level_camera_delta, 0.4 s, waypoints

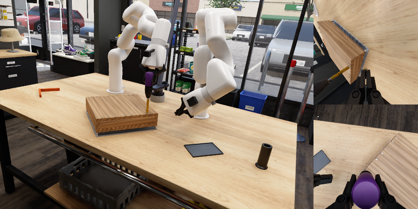R -10 251 1048, -16 90 -41, -92 1 39, 36. L 145 391 1002, -64 69 33, 46 70 -55, 2. Camera 522, 3 34 94, 100 -9 0

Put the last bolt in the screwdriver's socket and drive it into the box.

R500507501500500500465 L484495537548465498498
